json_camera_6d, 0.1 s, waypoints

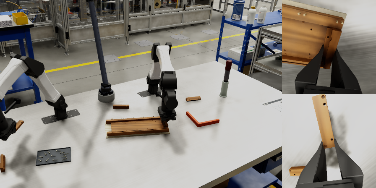R -603 169 1363, -3 68 74, 99 14 -9, 21. L 120 139 1511, -1 90 44, 99 -6 15, 21. Camera 873, 2 -88 -48
{"right": {"position": [-0.603, 0.169, 1.363], "rotation": [0.165, -0.723, 0.671, 0.986, 0.139, -0.093], "gripper": 0.021}, "left": {"position": [0.120, 0.139, 1.511], "rotation": [-0.159, -0.433, 0.887, 0.987, -0.057, 0.148], "gripper": 0.021}}

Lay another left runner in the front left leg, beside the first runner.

{"right": {"position": [-0.603, 0.169, 1.364], "rotation": [0.162, -0.724, 0.670, 0.987, 0.129, -0.099], "gripper": 0.012}, "left": {"position": [0.120, 0.143, 1.513], "rotation": [-0.158, -0.438, 0.885, 0.987, -0.057, 0.149], "gripper": 0.011}}
